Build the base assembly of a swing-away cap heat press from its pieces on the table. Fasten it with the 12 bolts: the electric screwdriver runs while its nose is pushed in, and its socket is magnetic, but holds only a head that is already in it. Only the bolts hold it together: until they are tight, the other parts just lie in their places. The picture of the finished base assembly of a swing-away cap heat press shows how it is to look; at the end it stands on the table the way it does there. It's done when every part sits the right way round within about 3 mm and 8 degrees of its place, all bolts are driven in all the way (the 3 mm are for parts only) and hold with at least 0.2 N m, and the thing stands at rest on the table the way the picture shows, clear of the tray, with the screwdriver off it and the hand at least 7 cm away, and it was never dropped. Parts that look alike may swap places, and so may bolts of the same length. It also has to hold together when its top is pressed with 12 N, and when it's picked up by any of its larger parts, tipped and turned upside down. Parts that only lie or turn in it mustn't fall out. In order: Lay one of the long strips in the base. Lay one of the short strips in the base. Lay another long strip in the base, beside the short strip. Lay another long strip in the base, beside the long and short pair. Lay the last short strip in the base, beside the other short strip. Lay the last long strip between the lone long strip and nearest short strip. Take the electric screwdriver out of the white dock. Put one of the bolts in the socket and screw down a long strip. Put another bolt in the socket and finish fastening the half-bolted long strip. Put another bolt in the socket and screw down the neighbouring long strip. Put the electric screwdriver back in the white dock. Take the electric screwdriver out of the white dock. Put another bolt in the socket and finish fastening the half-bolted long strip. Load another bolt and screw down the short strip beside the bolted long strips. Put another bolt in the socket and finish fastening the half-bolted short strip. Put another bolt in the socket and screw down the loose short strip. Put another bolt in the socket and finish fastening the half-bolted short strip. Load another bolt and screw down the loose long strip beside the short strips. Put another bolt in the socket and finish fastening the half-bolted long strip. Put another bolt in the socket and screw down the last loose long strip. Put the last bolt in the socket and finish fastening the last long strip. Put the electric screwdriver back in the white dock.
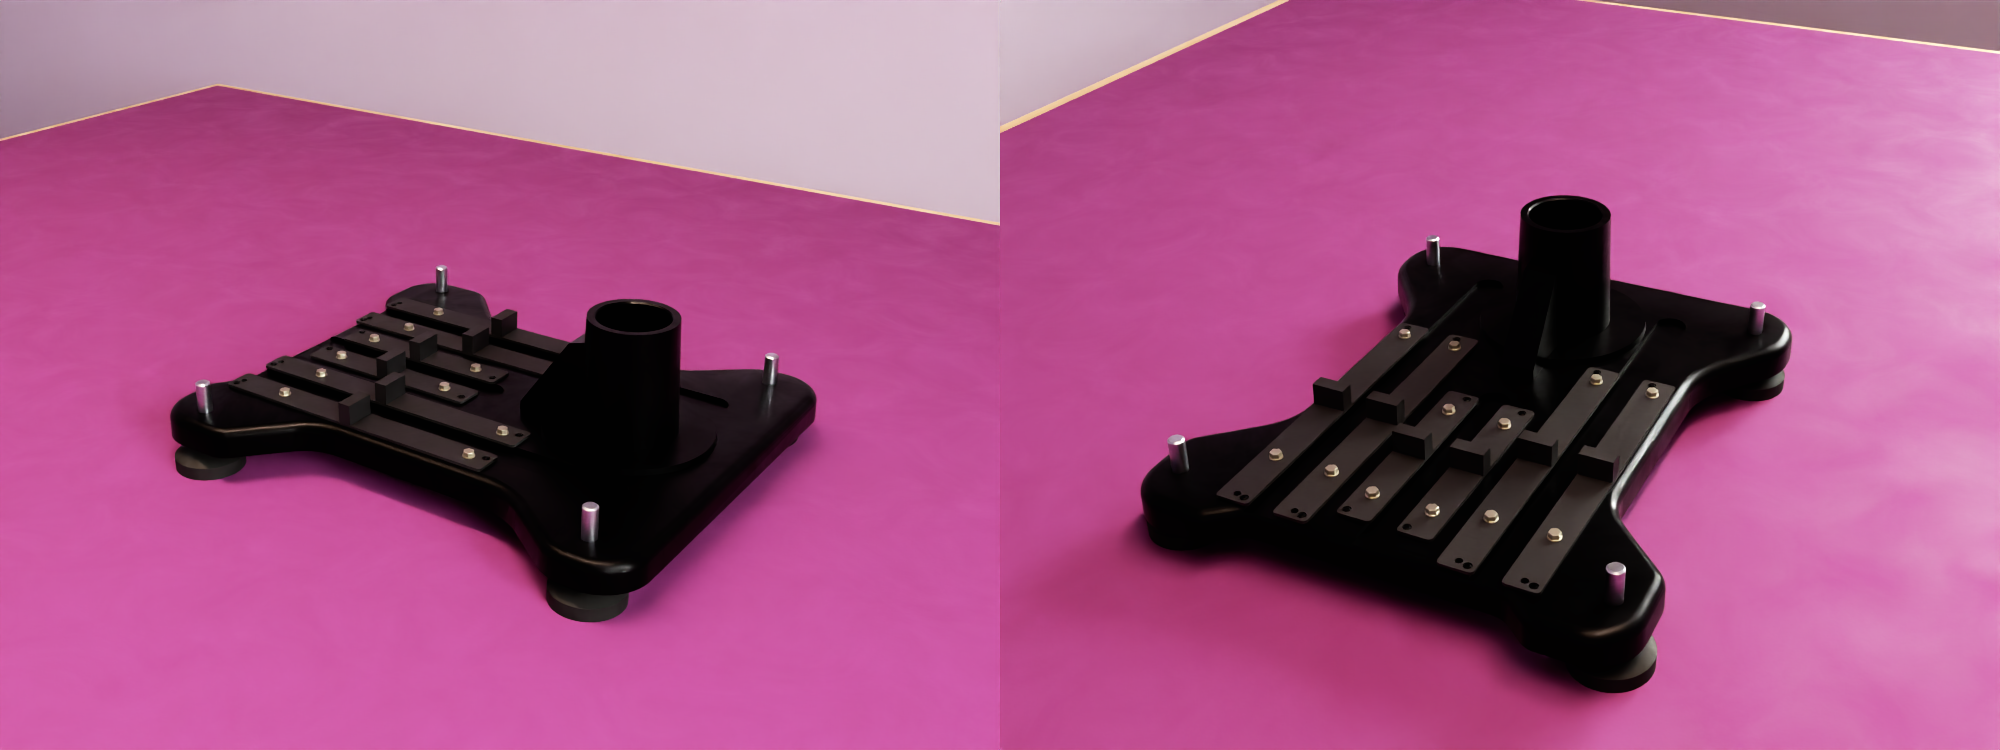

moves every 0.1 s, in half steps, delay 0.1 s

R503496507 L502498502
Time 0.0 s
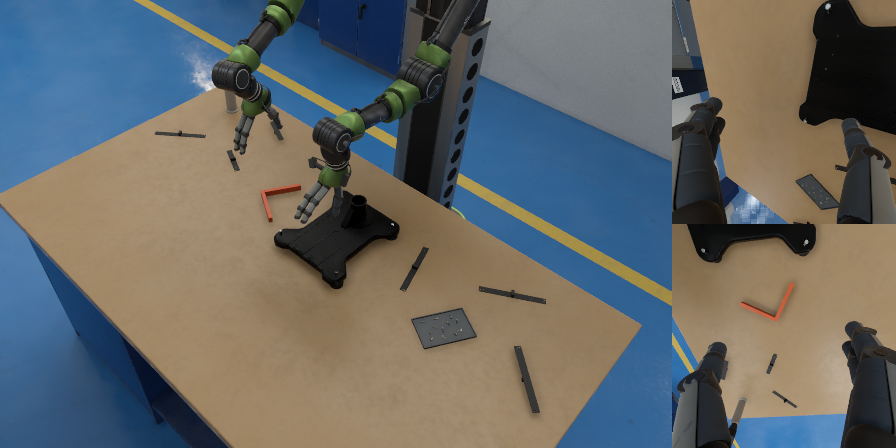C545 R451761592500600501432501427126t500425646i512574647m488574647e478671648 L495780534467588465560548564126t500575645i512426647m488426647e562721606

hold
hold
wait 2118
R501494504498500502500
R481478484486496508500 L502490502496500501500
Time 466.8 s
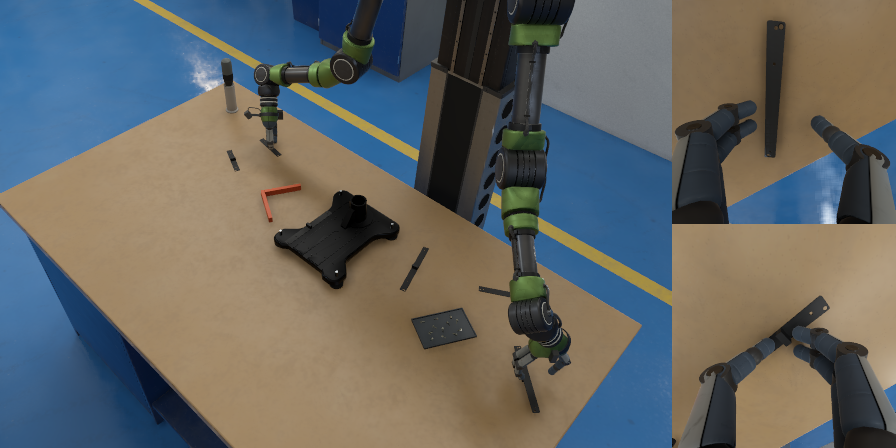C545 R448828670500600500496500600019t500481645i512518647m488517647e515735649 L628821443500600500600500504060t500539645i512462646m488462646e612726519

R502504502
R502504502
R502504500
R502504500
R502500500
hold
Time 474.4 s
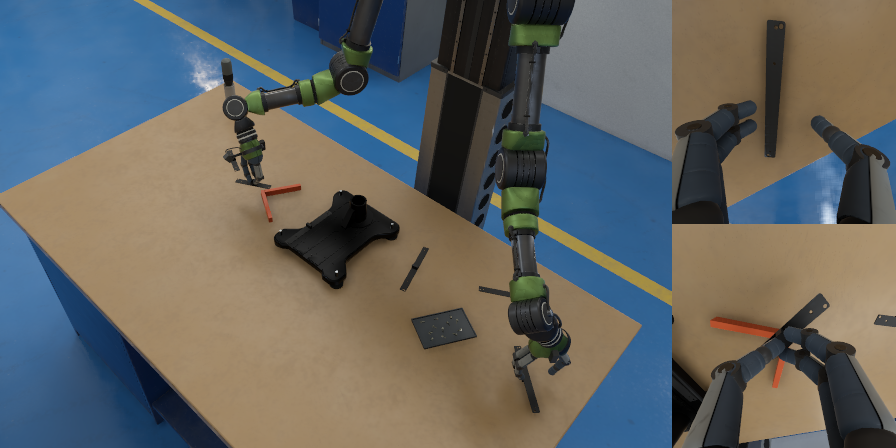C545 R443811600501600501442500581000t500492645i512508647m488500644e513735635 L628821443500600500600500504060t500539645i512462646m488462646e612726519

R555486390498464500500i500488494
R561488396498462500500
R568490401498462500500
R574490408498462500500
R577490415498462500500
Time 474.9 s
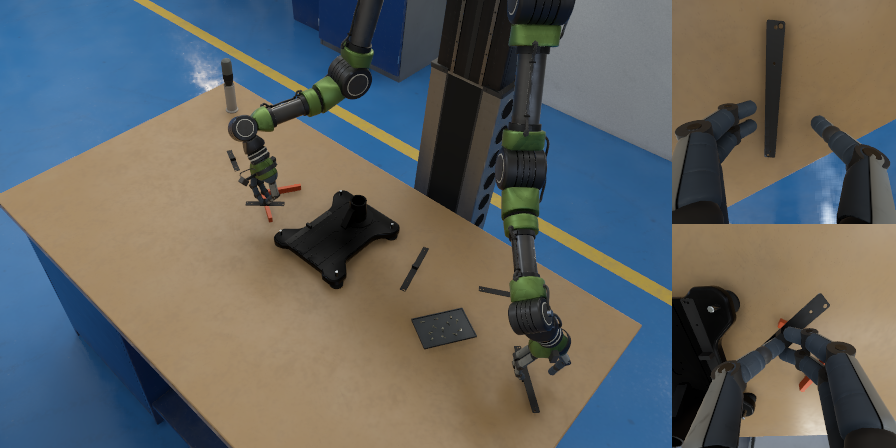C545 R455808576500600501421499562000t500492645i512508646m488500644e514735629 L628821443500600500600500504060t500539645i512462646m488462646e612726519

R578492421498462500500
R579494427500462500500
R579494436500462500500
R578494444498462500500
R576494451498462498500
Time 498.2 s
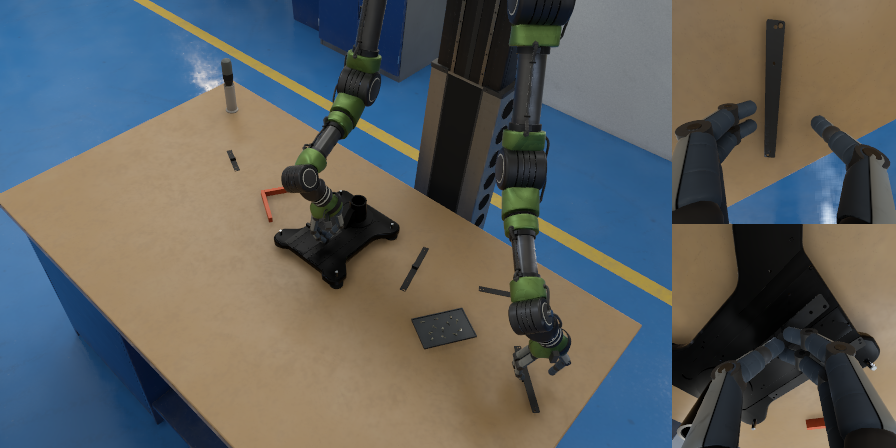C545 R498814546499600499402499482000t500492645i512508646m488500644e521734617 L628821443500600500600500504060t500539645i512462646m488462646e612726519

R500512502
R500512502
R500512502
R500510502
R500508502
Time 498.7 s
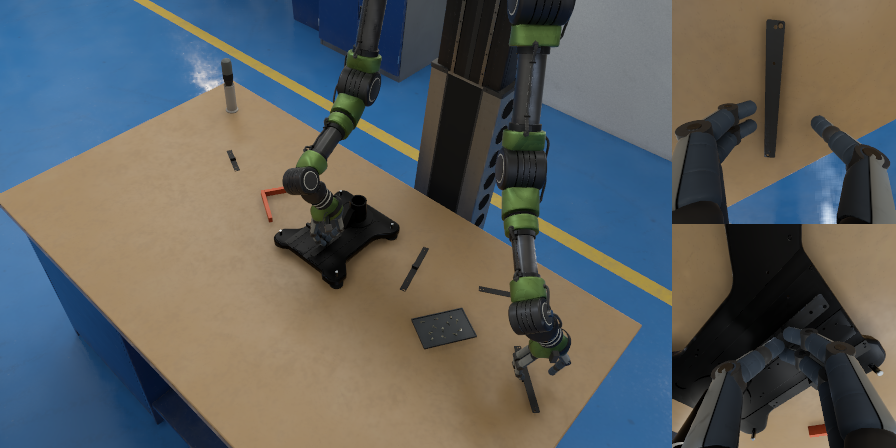C545 R498817546498600498401498483000t500492645i512508646m488500644e521734617 L628821443500600500600500504060t500539645i512462646m488462646e612726519

R502506502
R502504502
R502504502
R500504502
hold
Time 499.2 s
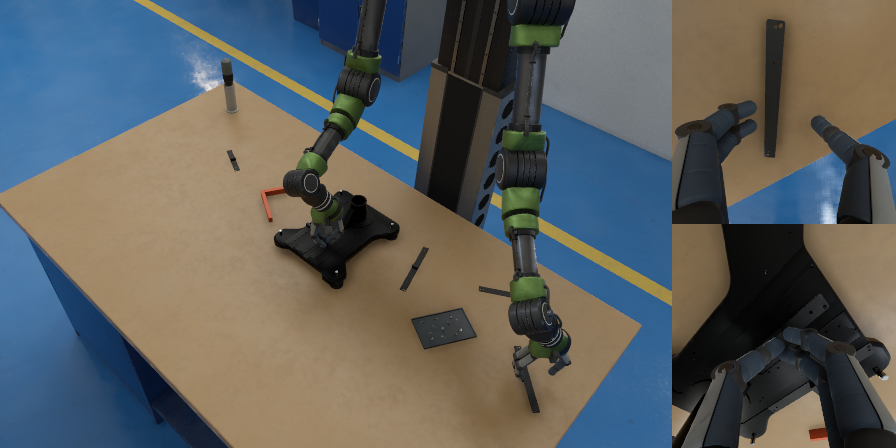C545 R499819546498600498401498483000t500492645i512508646m488500644e520733616 L628821443500600500600500504060t500539645i512462646m488462646e612726519

R500502502
R500504502
R500504502
R500498502
hold
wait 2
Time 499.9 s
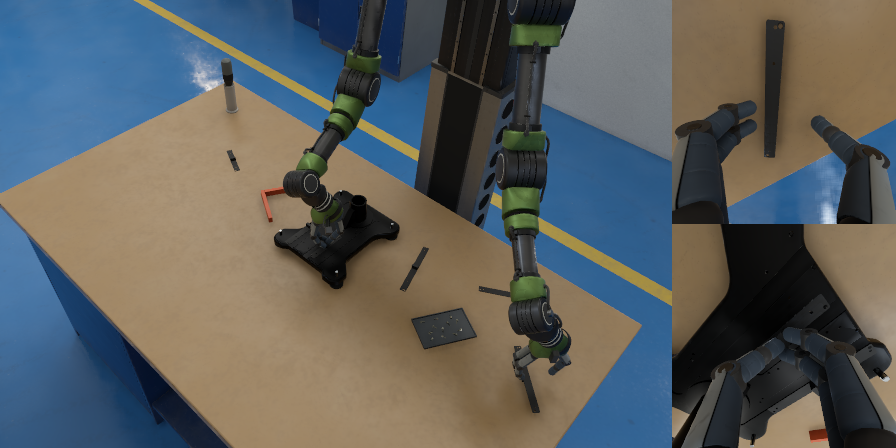C545 R499820546498600498401498483000t500492645i512508646m488500644e520733616 L628821443500600500600500504060t500539645i512462646m488462646e612726519

hold
hold
hold
hold
hold
hold
hold
hold
hold
hold
hold
hold
hold
hold
hold
hold
hold
hold
hold
hold
Ri500488495
hold
hold
R500500502
hold
hold
hold
hold
hold
hold
hold
hold
hold
hold
hold
hold
hold
hold
hold
hold
hold
hold
hold
hold
hold
hold
Ri500488494
hold
hold
hold
hold
hold
hold
hold
hold
hold
hold
hold
hold
hold
hold
hold
hold
hold
hold
hold
hold
hold
hold
hold
hold
hold
hold
hold
Ri500488495
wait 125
Rt500506497i500491496m500497498
Rt500502499i500497499m500499499
Rt500499500i500501500m500501500
Rt500498500i500502500m500503500
Rt500497500i500504500m500504500
Rt500496500i500505500m500506501
Rt500491500i500509500m500512502
Rt500490500i500506500m500512502
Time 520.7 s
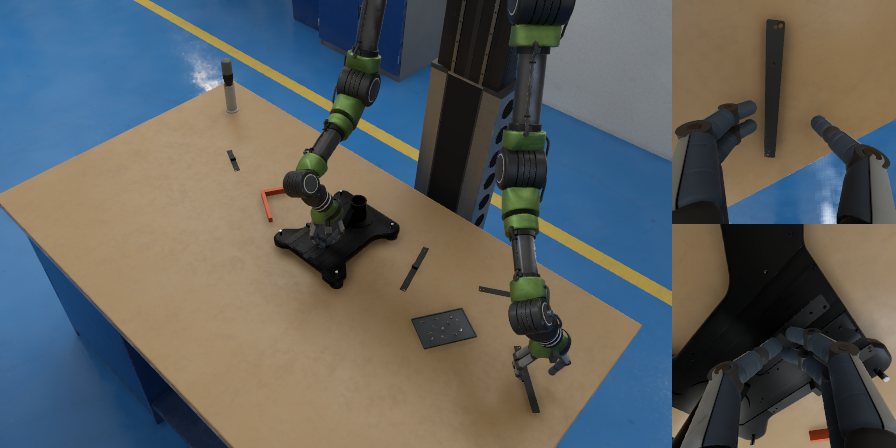C545 R498820546498600498401498483002t500489645i512511646m488504644e520733616 L628821443500600500600500504060t500539645i512462646m488462646e612726519

Rt500490500
Rt500493501m500506501
Rt500496501
hold
Rt500500501
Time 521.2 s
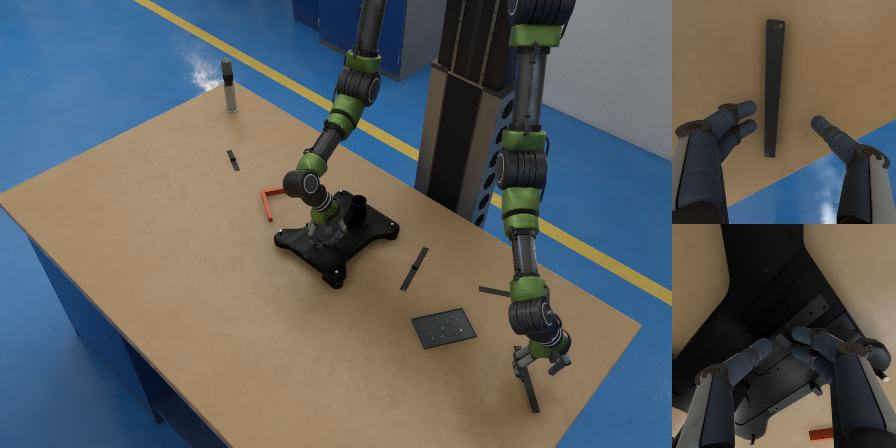C545 R498819546498600498401498483022t500478645i512517646m488517646e520733616 L628821443500600500600500504060t500539645i512462646m488462646e612726519

hold
Rt500501501
Rt500501501
Rt500502500
Rt500502500
Rt500502500
Rt500502500
Rt500503500
hold
hold
hold
hold
hold
Rt500501499
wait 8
Rt500499501
hold
hold
hold
hold
hold
Rt500498500
hold
hold
Rt500498501
hold
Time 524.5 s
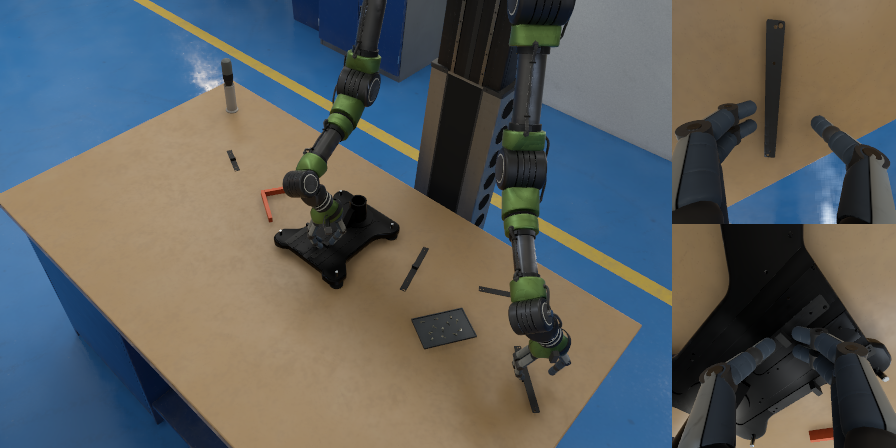C545 R498819546498600498401498483018t500482645i512517646m488517646e520733616 L628821443500600500600500504060t500539645i512462646m488462646e612726519

hold
hold
hold
hold
hold
Rt500497501
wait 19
Rt500497500
hold
hold
Rt500498501
hold
Rt500499501
hold
hold
hold
Rt500499501
hold
hold
hold
hold
Rt500499500
hold
Rt500499500
Rt500500501
Rt500500501
hold
Rt500500499
hold
hold
hold
hold
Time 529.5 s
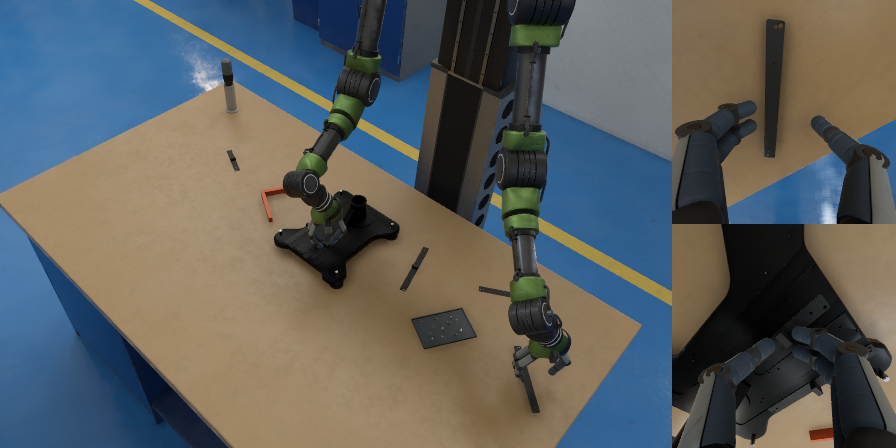C545 R499819546498600498401498483019t500481645i512517646m488517646e520733616 L628821443500600500600500504060t500539645i512462646m488462646e612726519

hold
Rt500501501
hold
hold
hold
hold
hold
hold
hold
hold
hold
hold
Rt500501499
hold
hold
hold
hold
hold
hold
Rt500500501
hold
Rt500499501
hold
hold
hold
hold
hold
hold
hold
hold
Rt500498500
hold
hold
hold
hold
hold
hold
hold
Rt500498501
hold
hold
hold
hold
hold
hold
hold
hold
hold
hold
hold
hold
Rt500498501
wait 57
Rt500498500
hold
hold
hold
hold
hold
hold
Rt500499501
hold
hold
hold
hold
hold
hold
hold
hold
hold
hold
hold
hold
hold
hold
hold
hold
hold
hold
hold
hold
Rt500498501
hold
hold
hold
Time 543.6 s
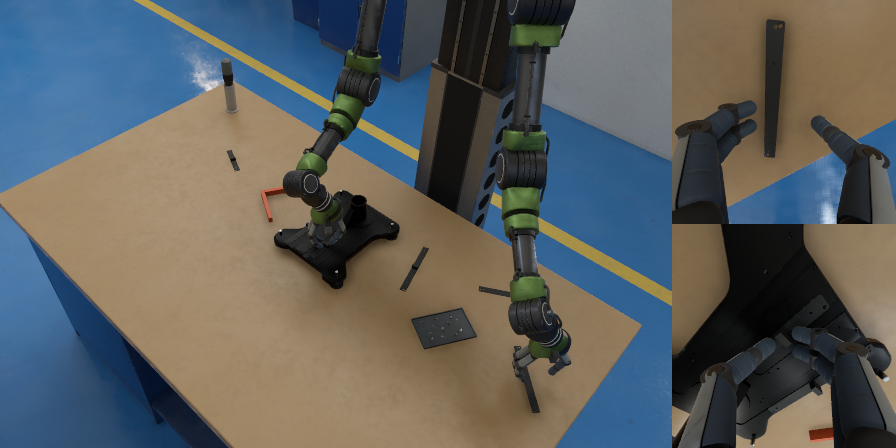C545 R499819546498600498401498483018t500482645i512517646m488517646e520733616 L628821443500600500600500504060t500539645i512462646m488462646e612726519

hold
hold
hold
hold
hold
hold
hold
hold
hold
hold
Rt500499500
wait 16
Rt500498501
hold
hold
hold
hold
hold
hold
hold
hold
hold
hold
hold
hold
hold
hold
hold
Rt500499500
hold
hold
hold
hold
hold
hold
hold
hold
hold
hold
Rt500499501
hold
hold
hold
hold
hold
hold
hold
L500500502
Rt500498500 L501514504
L501528504
L503536505
L503532505
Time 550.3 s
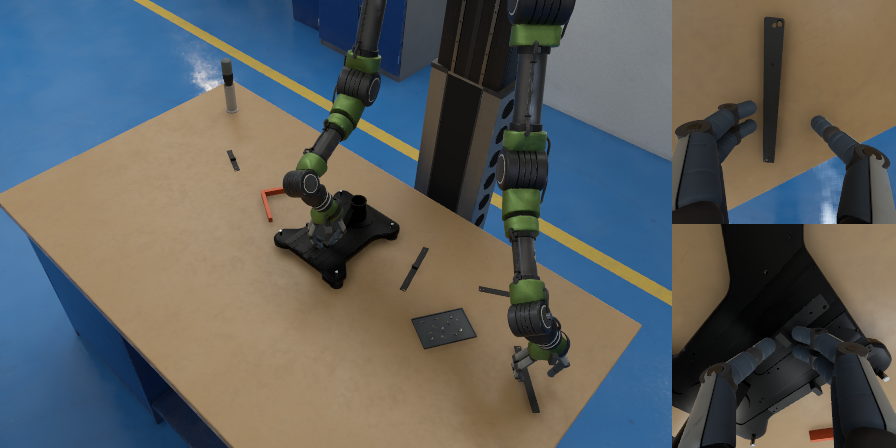C545 R498819546498600498401498483018t500481645i512517646m488517646e520733616 L628824443500600500600500504060t500539645i512462646m488462646e612725518

L504520503
L503512505
Rt500499501 L506504503
L506500503
L506496503
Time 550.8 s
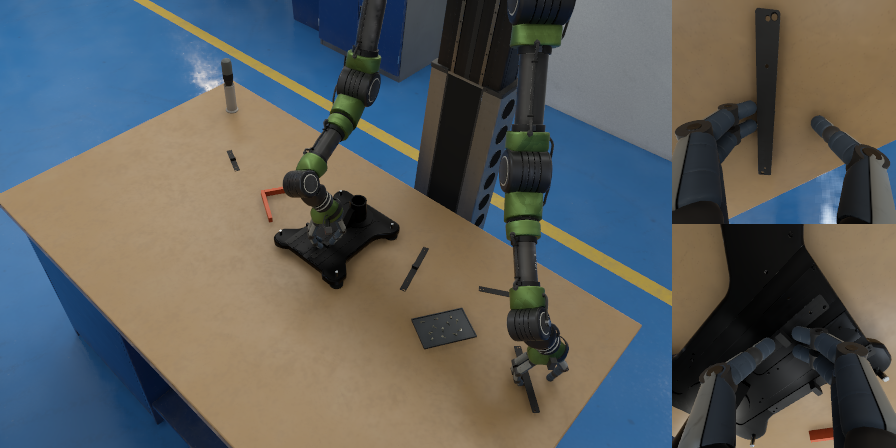C545 R498819546498600498401498483018t500481645i512517646m488517646e520733616 L629828443500600500600500504060t500539645i512462646m488462646e612722513

L506494503
L506492503
L507492503
L507494503
L509496504
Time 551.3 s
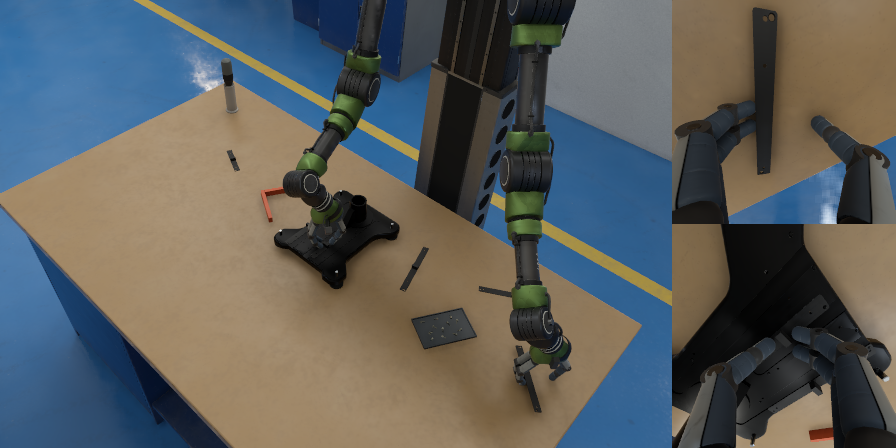C545 R498819546498600498401498483018t500482646i512517646m488517646e520733616 L631828443500600500600500504060t500539645i512462646m488462646e613723514

L510496502
L512496502
L514496503
L516496503
L518498503
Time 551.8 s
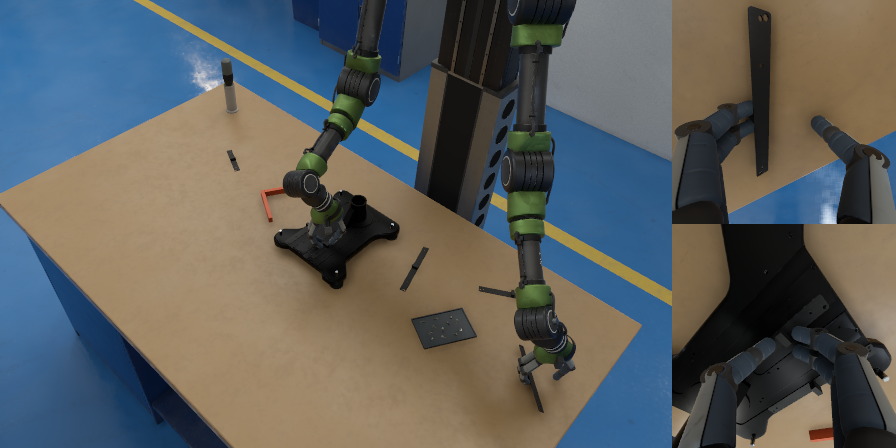C545 R499819546498600498401498483018t500482646i512517646m488517646e520733616 L633827443500600500600500504060t500539645i512462646m488462646e614723514

L518498503
L516498503
L516496503
L516494503
L516494503
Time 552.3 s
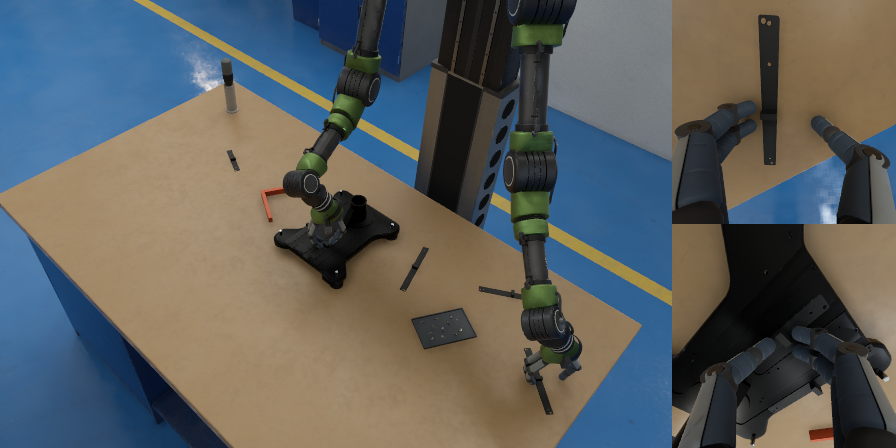C545 R499819546498600498401498483018t500482646i512517646m488517646e520733616 L637827443500600500600500504060t500539645i512462646m488462646e616723514

L514494503
L513494505
L509486504
L504476503
L487464502
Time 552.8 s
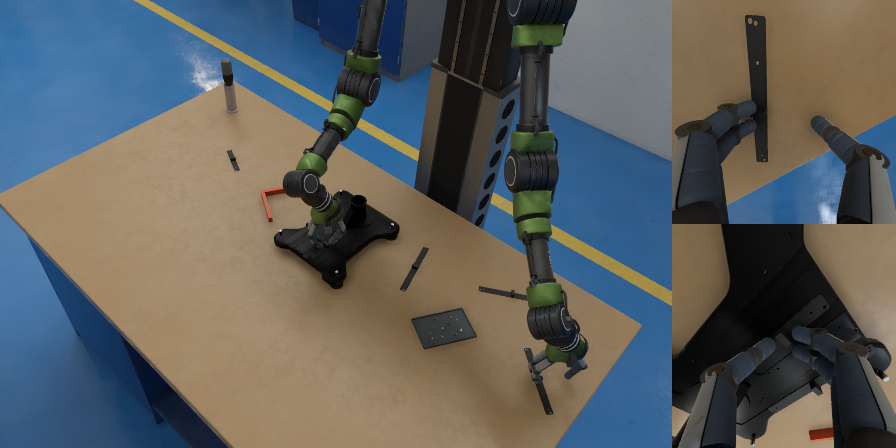C545 R499819546498600498401498483018t500482646i512517646m488517646e520733616 L640826443500600500600500504060t500539645i512462646m488462646e617724516

L475460503
L477468504
hold
hold
L500498502
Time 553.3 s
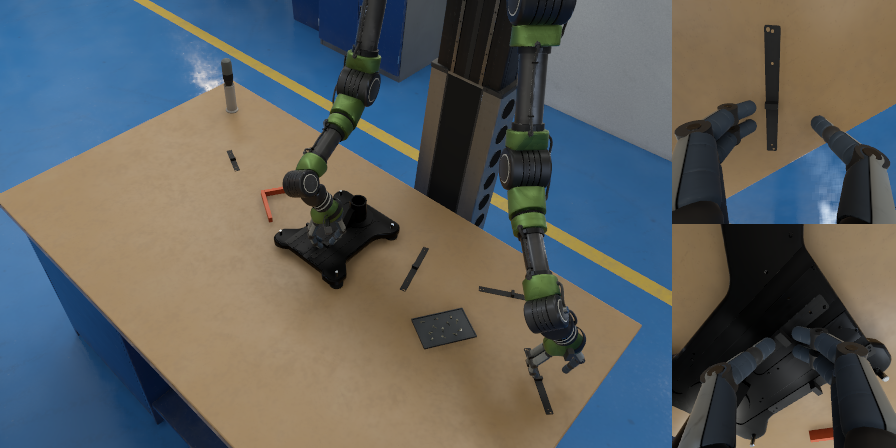C545 R498819546498600498401498483018t500482646i512517646m488517646e520733616 L637820444500600500600500504060t500539645i512462646m488462646e615727521

hold
hold
hold
hold
hold
Rt500498500
hold
hold
hold
hold
hold
hold
hold
Rt500499501
hold
hold
hold
hold
hold
hold
hold
hold
hold
hold
hold
hold
hold
hold
hold
hold
hold
hold
hold
hold
Rt500499500
hold
hold
hold
hold
hold
hold
hold
Rt500499501
hold
hold
hold
hold
hold
hold
hold
hold
hold
hold
hold
hold
hold
hold
Rt500499500
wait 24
Rt500498501
hold
hold
hold
hold
hold
hold
hold
hold
hold
Rt500499500
hold
hold
hold
Rt500499501 L500496502
L500482502
L498466502
L498460502500504500500
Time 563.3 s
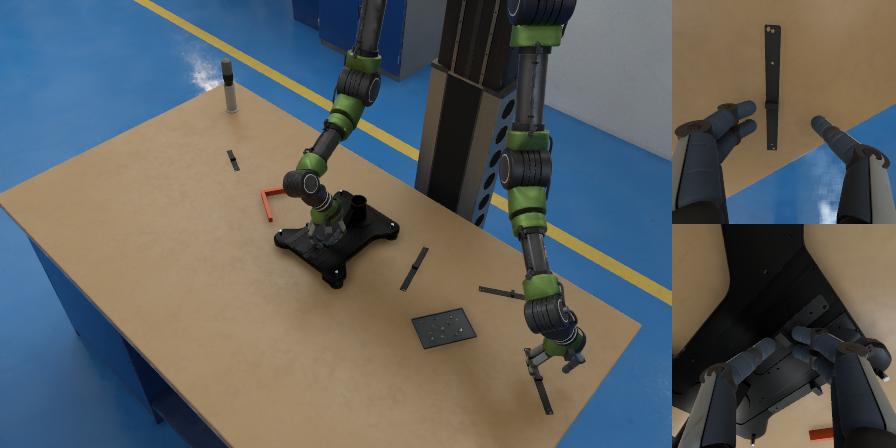C545 R499819546498600498401498483018t500482646i512517646m488517646e520733616 L637819443500600500600500504060t500539645i512462646m488462646e615727521

L498464502500508500500t500497500i500503500m500503500
L497476504500516502500t500488500i500512500m500512500
L496488501500522502500
L496498501500526502500t500488500i500512500m500512500
L494506501500530500500t500498500i500501500m500501500
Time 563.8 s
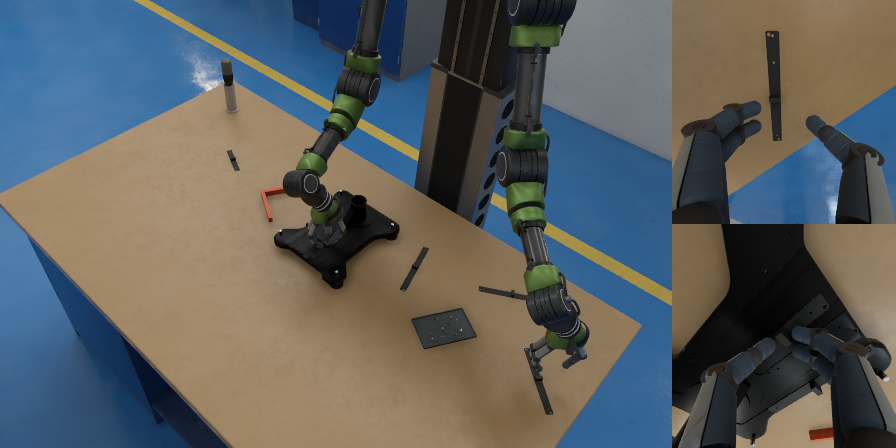C545 R499819546498600498401498483018t500482646i512517646m488517646e520733616 L636813443499600500600501496044t500531645i512470647m488470647e615729526

L494508501500532500500t500491498i500507499m500507499
L494510501500532500500t500482494i500514496m500514496
L494508501498530500500t500474489i500522493m500522493
L495508503498530500500t500478491i500519494m500519494
L496504501498528500500t500488496i500512497m500512497
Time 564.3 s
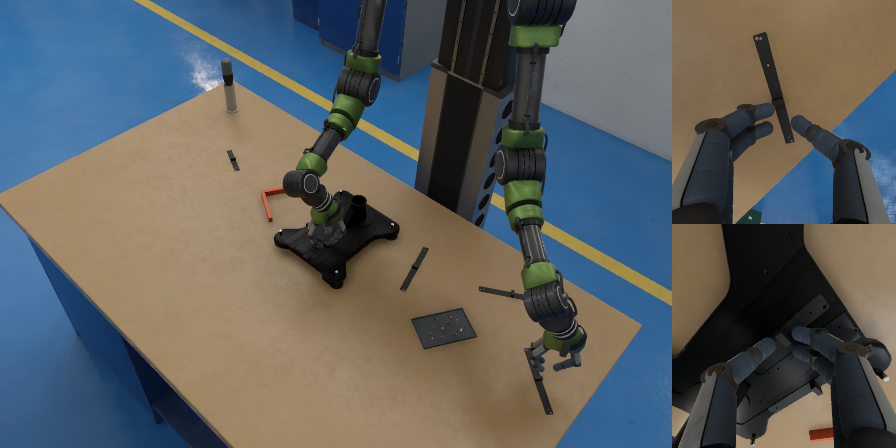C545 R499819546498600498401498483018t500482646i512517646m488517646e520733616 L635815443499600501596501473010t500512640i512485643m488485643e615730529

Rt500499500 L496502501498528500500t500518509i500488506m500488506
L494502501500526502500t500518509i500486506m500486506
L493502503500528502500t500518507
L494500501500528502500
L493500503500530500500
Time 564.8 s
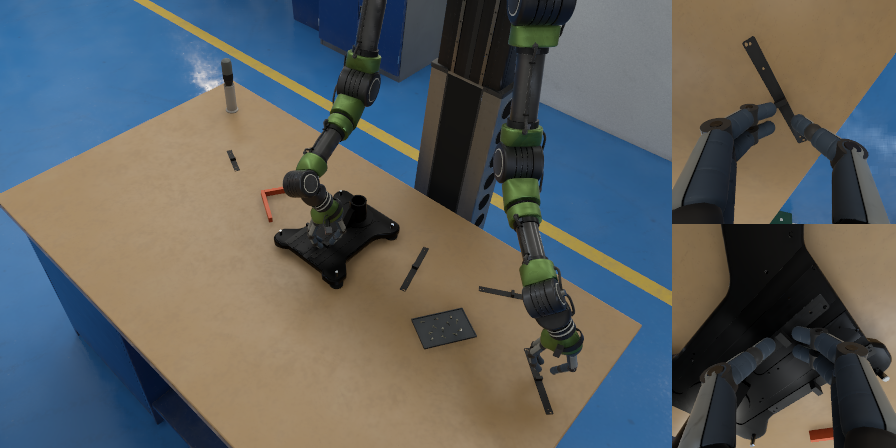C545 R499819546498600498401498483018t500482645i512517646m488517646e520733616 L633816443499600501588502453019t500518645i512482646m488482646e615732532

L493502503500532500500
L493504503500532500500
L494504501498530500500
L494502501498528500500
L496504501498522498500
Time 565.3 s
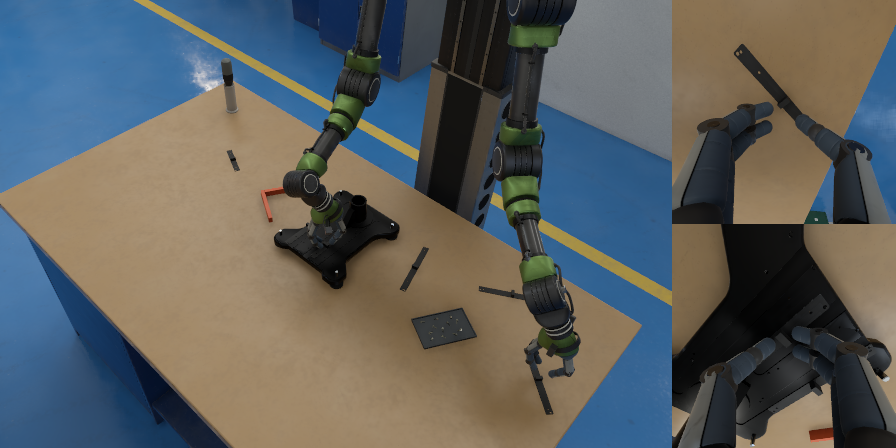C545 R499819546498600498401498483018t500482645i512517646m488517646e520733616 L632817443499600501574502433024t500521645i512480647m488480647e615733535

L498508502498518498500
L498514502498512500500
L497518504
L499514504
hold
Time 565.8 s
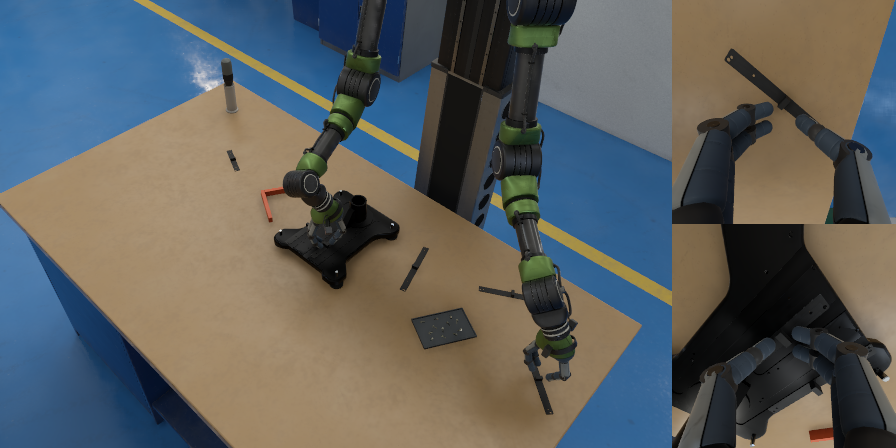C545 R499819546498600498401498483018t500482645i512517646m488517646e520733616 L631819442500600501565500424025t500521645i512480647m488480647e615733536

L500500502
hold
hold
hold
hold
hold
hold
hold
hold
hold
hold
Rt500498501
hold
hold
hold
hold
hold
hold
hold
Rt500499500
hold
hold
hold
hold
hold
Rt500499501
hold
hold
hold
hold
hold
hold
hold
hold
hold
hold
hold
hold
hold
hold
Rt500499500
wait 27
Rt500498501
hold
hold
hold
hold
hold
L500500502t500499500i500502500m500502500
L500504502t500492498i500507498m500507498
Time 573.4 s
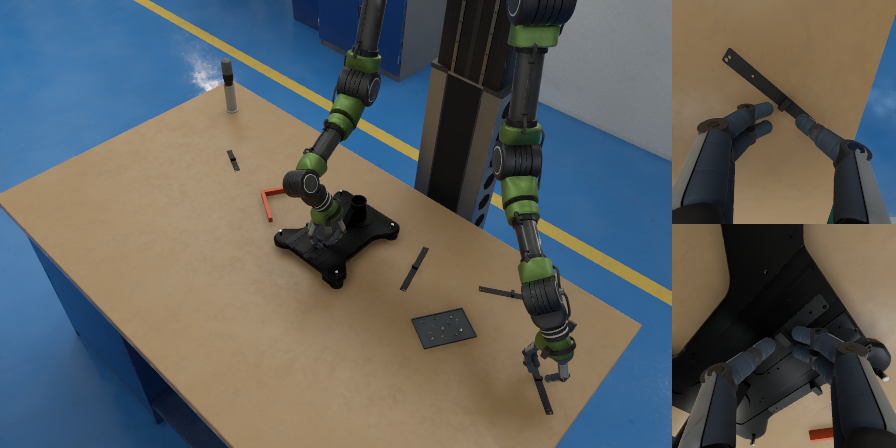C545 R498819546498600498401498483018t500481646i512517646m488517646e520733616 L631821443500600500565500424025t500521645i512480647m488480647e615733536

Rt500499500 L500510502t500485495i500513496m500513496
L500512500t500481492i500515494m500515494
L500512500t500504502i500496501m500496501
L500512500
L499512504
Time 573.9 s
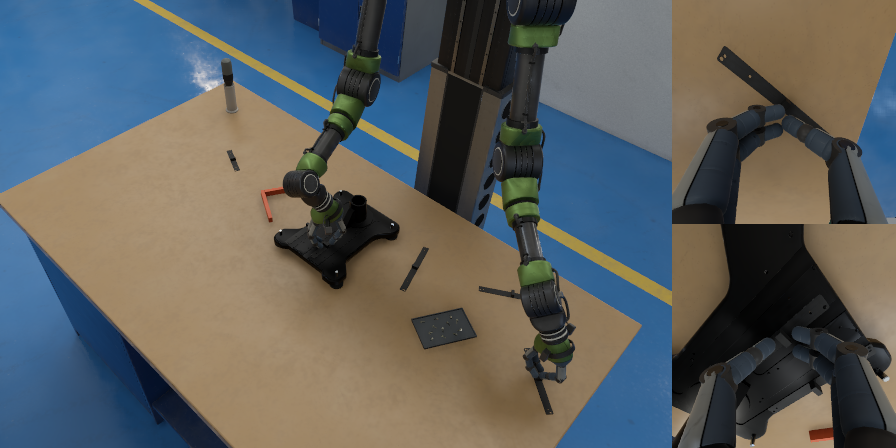C545 R499819546498600498401498483018t500481645i512517646m488517646e520733616 L631823442500600500565500424003t500510642i512490644m488490644e615732535

L499512504
Rt500499501 L499512504
L500512502
L502510502
L500508502
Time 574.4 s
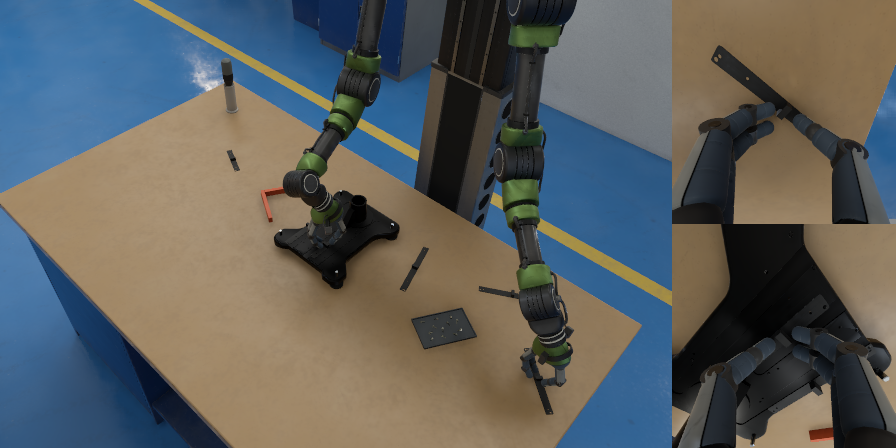C545 R499819546498600498401498483018t500482646i512517646m488517646e520733616 L631827442500600500565501424020t500519645i512482646m488482646e615732533

L500506502
L500506502
hold
L500502502
L500502502
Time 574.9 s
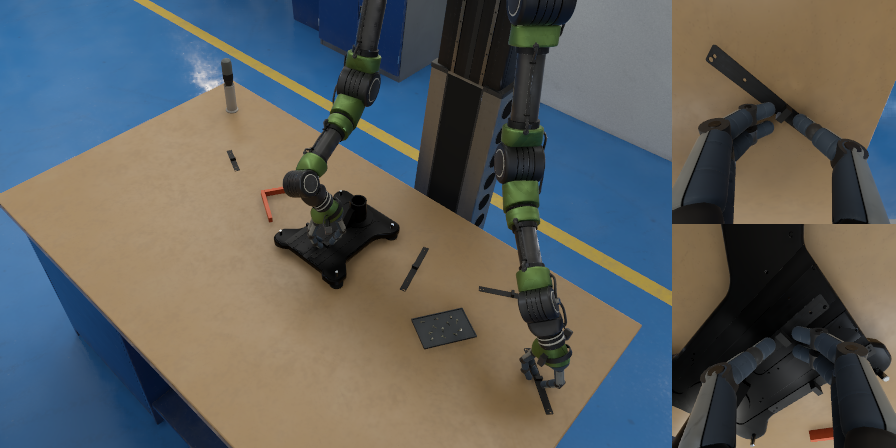C545 R499819546498600498401498483018t500482646i512517646m488517646e520733616 L631828442500600500565500424020t500519645i512482646m488482646e615731532

L499504504
R500500502 L500498502
hold
Rt500499500
hold
Lt500501500
Rt500499500 Lt500501501
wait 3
Lt500502500
Lt500498500i500501501m500501501
L501498504t500494500i500504501m500504501
Lt500495500i500504500m500504500
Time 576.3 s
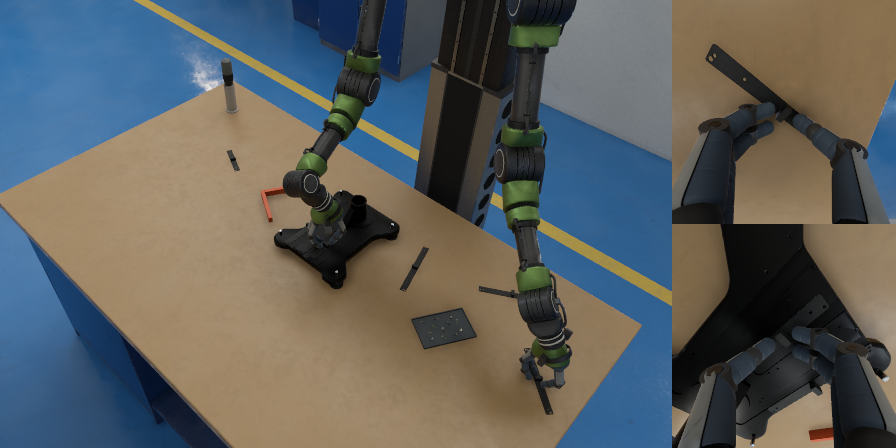C545 R498819546498600498401498483018t500481645i512517646m488517646e520733616 L631828442500600500565500424020t500519646i512482646m488482646e615731532

Lt500494500i500506500m500506500
Lt500494500i500506500m500506500
Lt500494500i500505500m500505500
Lt500494500i500506500m500506500
Lt500497500i500506500m500506500
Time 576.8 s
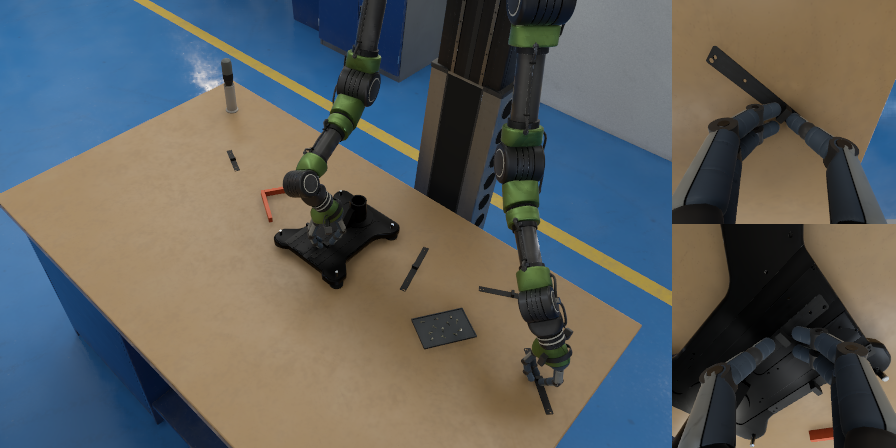C545 R498819546498600498401498483018t500481645i512517646m488517646e520733616 L631828442500600500565500424005t500511646i512489647m488489647e615731532

Lt500500499i500501500m500506500
Rt500500501 Lt500495498i500504498m500502499
L500500502t500490495i500507496m500504497
Lt500485493i500510495m500507495
Li500511495m500506496
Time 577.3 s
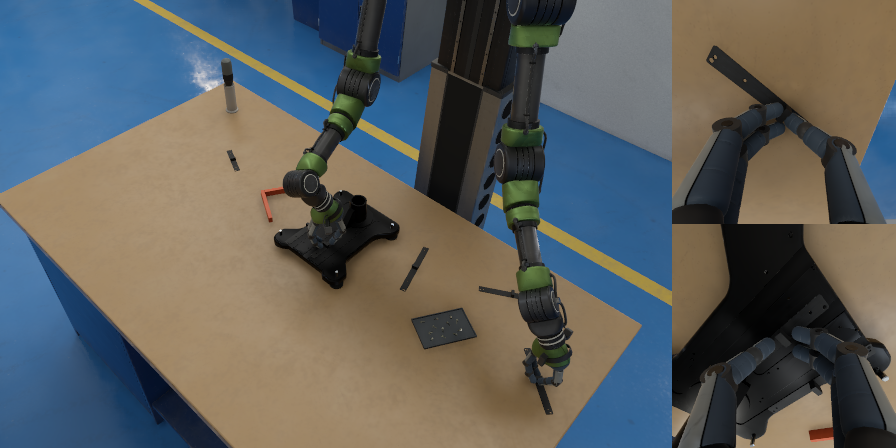C545 R498819546498600498401498483018t500481646i512517646m488517646e520733616 L631828442500600500565500424000t500508646i512491647m488495646e615731532

Rt500500499 Li500512495
R500500502 Lt500489495
hold
hold
hold
hold
hold
hold
hold
hold
Li500513495
hold
hold
hold
hold
hold
hold
hold
hold
hold
hold
Lt500490496
hold
Li500513494
Lt500490495
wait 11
Li500514494
hold
hold
hold
hold
Lt500490496
hold
hold
hold
hold
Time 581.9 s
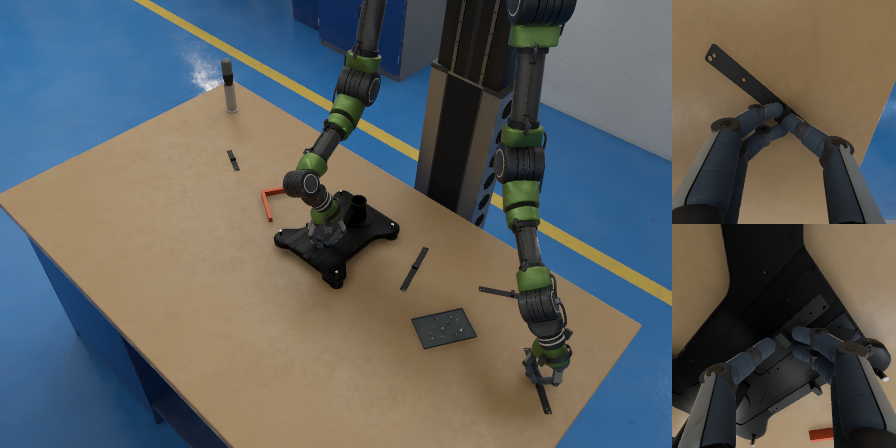C545 R498819546498600498401498483018t500482645i512517646m488517646e520733616 L631828442500600500565500424000t500506645i512490647m488498644e615731532

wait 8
R500494502 L497490504
R500484502 L493474503500498500500
R499476504 L480462506499492504500
R497472506 L461460511498486512500
R495474505 L439468519499478518500
R491478506498500502500 L424474522500474522500
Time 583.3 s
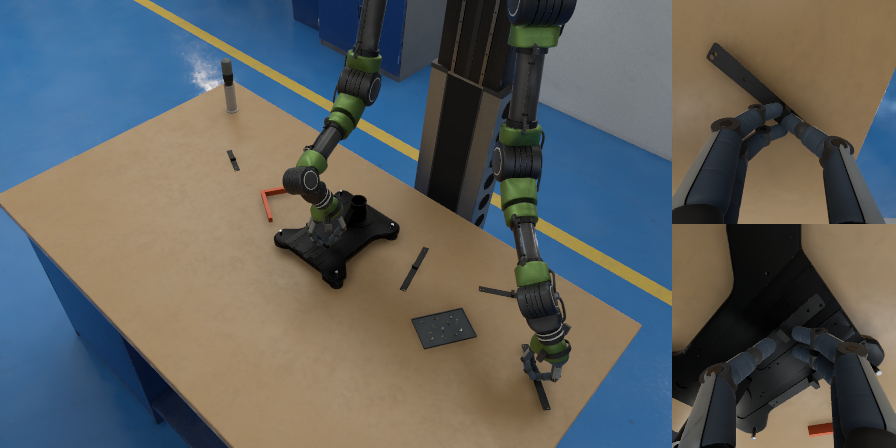C545 R498816546498600498401498483018t500482645i512517646m488517646e521734617 L628823443497600500568502427000t500506645i512490647m488498644e614733536

R486482508 L416480527501470525500
R482484511497500504500 L413482528501468525500
R477486514497500506500 L410484532503466525500
R470490519497500507500 L410484532503466525500t500491496
R463492523496500509500 L410482532505466525500
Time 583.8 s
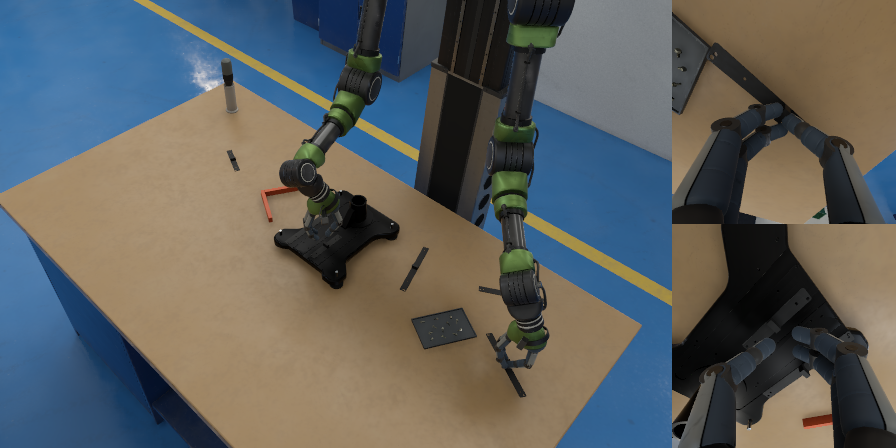C545 R495812548496600496402495483018t500482645i512517646m488517646e521734620 L610819448480598497582515444000t500506645i512490647m488498644e612734542

R456494526496500509500 L412482534505466525500
R452496529496500511500 L414480533506464523500
R447496535495500513500 L416482535506464522500
R444496536495500513500 L416482535508464522500
R442496540495500513500 L416482535508464520500
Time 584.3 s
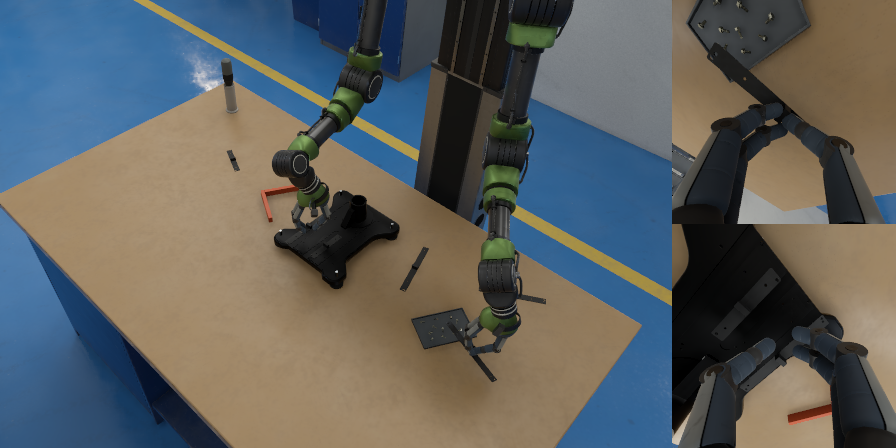C545 R485811553488599493402487483018t500482645i512517646m488517646e522735624 L590815455464593493589532469000t500506645i512490647m488498644e610735547

R442496540497500514500 L418484537509464518500
R442496540497500516500 L422486538509462518500
R444496538497500516500 L422486538509462516500
R446496537495500513500 L422486538511462516500
R449494535495500513500 L423486540512464514500
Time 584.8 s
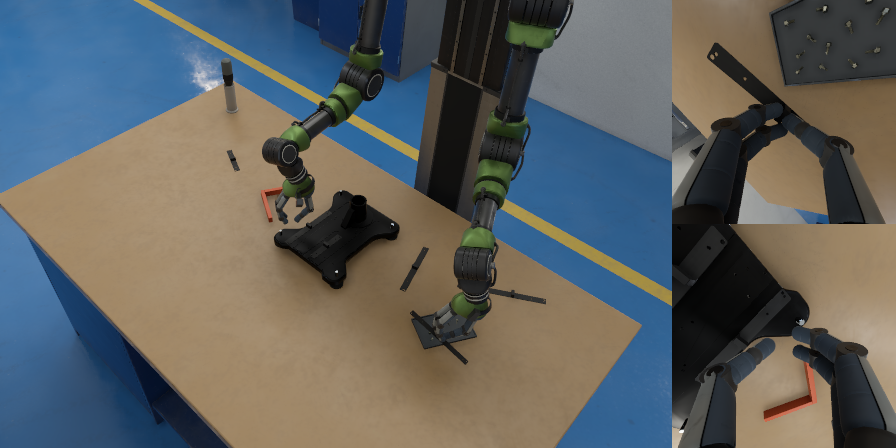C545 R472810561478597490404477484018t500482645i512517646m488517646e523736628 L571812463455588486589545497000t500506645i512490647m488498644e608736551

R449492531496500511500 L425488543512464512500
R452492529496500511500 L424488547512462510500i500515493
R452492526496500511500 L426490549514462511500
R453492524496500511500 L425490551515462509500
R453492524496500511500 L428490556515464509500
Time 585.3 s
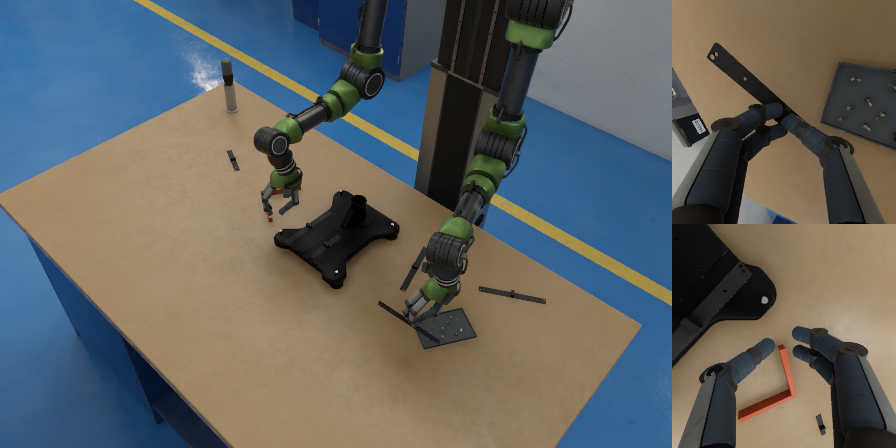C545 R460809568470594487406468485018t500482645i512517646m488517646e523736631 L554810472452585480581552527000t500506645i512490647m488498644e607736553

R456492526496502511500 L428490558517464507500
R459494525496502511500 L432488560517464505500
R465494522498500510500 L434486559518464501500
R472496519499500508500 L436486559518464499500
R477496516499500506500 L438488559516464499500
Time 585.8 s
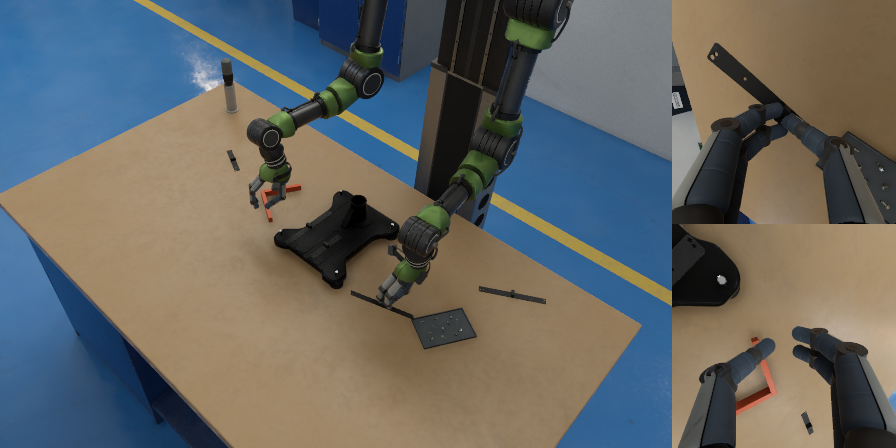C545 R450808573462591484409460486018t500482645i512517646m488517646e523736632 L538808485455586477567550555000t500506645i512491647m488498644e605736554

R483498513499500506500 L441488562517464497500
R488498510 L443488564517464495500
R495498507 L445488567520464494500
L445492573520466492500
L448496580520466490500
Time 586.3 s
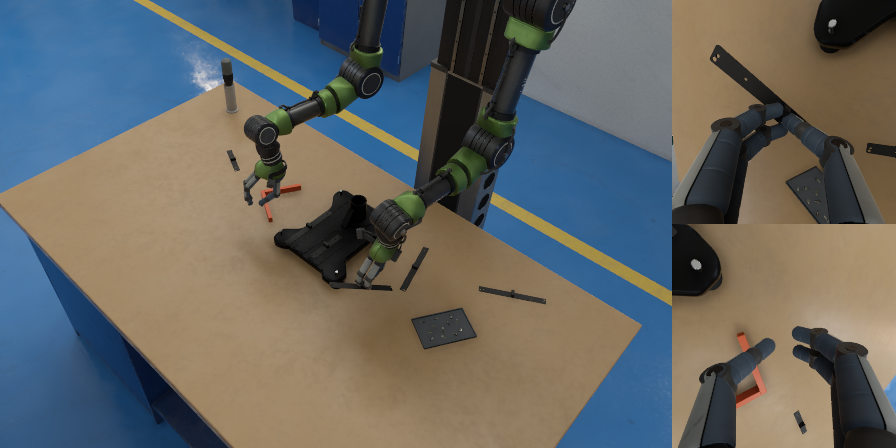C545 R446807575459590483411457486018t500482645i512517646m488517646e523736632 L525805498465591477550539577000t500506645i512491646m488498644e601736553

L451500586521468488500
L456504591523470488500
L461508596523470486500
L467510600523472484500
L472510603524474480500
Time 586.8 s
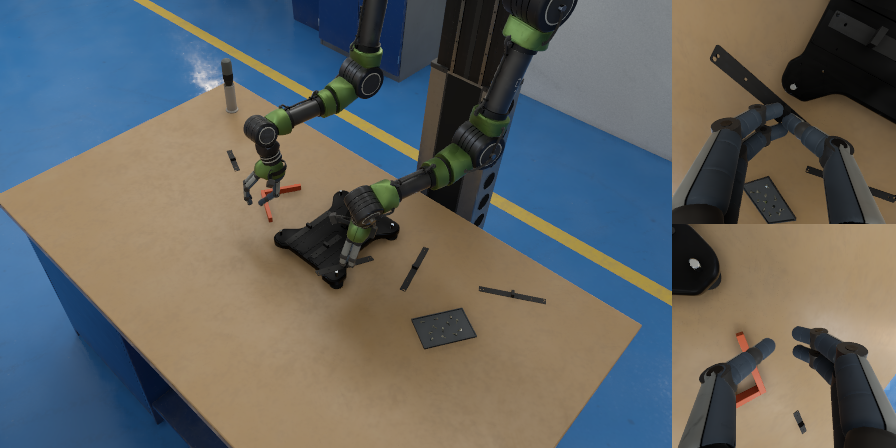C545 R446807575459590483411457486018t500482645i512517646m488517646e523736632 L514806517479596484532522592000t500506645i512491646m488498644e594734553

L476512603522476480500
L482512594520478481500
L489516581516482483500
L495518560513486486500
L499524538
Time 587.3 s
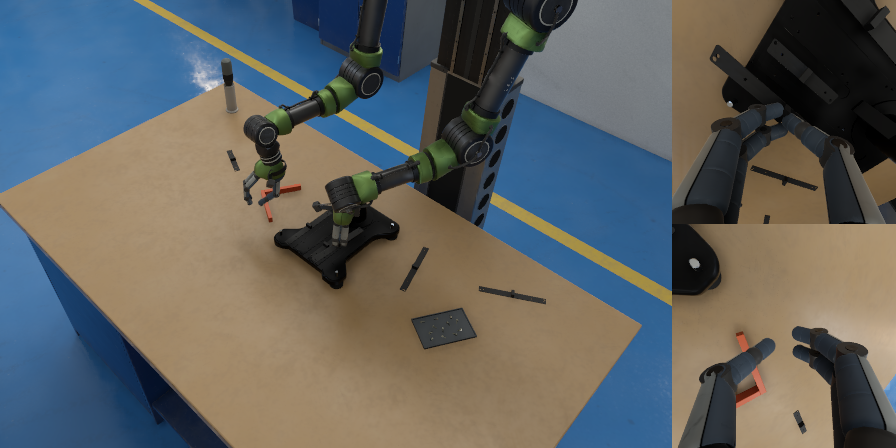C545 R446807575459590483411457486018t500482645i512517646m488517646e523736632 L509809539496600497516504599000t500506645i512491646m488498644e587733554

L500522520505496497500
hold
L502506502
hold
hold
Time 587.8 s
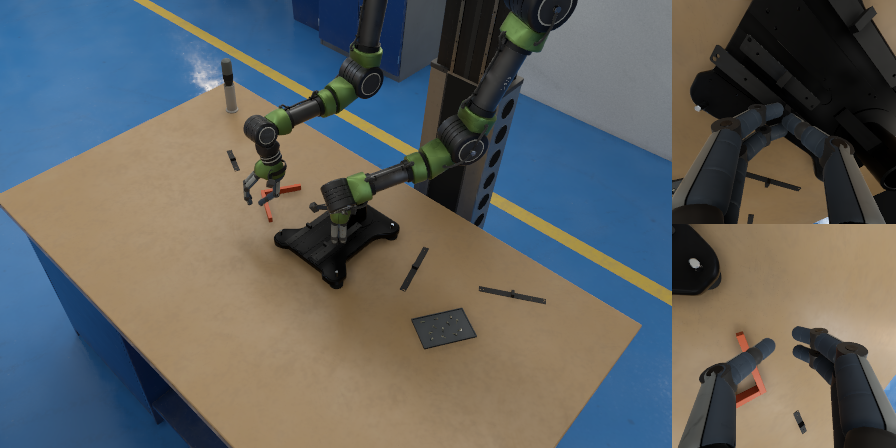C545 R446807575459590483411457486018t500482645i512517646m488517646e523736632 L509813544500600500512500599000t500506645i512491646m488498644e585732554

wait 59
Li500515493
hold
hold
hold
hold
hold
hold
hold
hold
hold
hold
hold
hold
hold
hold
hold
hold
hold
hold
hold
hold
hold
hold
hold
hold
hold
hold
Lt500492497
hold
hold
Lt500491496
hold
